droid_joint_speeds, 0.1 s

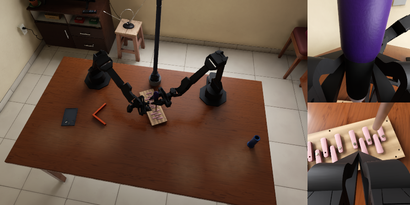R joints 53 30 88 40 45 101, 311 18 53, -14 57 -81, 96 28 3, 0. L joints 57 6 126 -1 -42 1, 342 38 219, 54 -84 -1, -84 -54 -1, 29. Camera 1114 200 1395, -54 -10 -83, -18 98 -1

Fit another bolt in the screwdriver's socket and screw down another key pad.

[-0.35, -0.10, 0.01, -0.24, 0.15, -0.35, 0.97, 0.00, 0.00, 0.00, 0.00, 0.00, 0.00, 0.71]
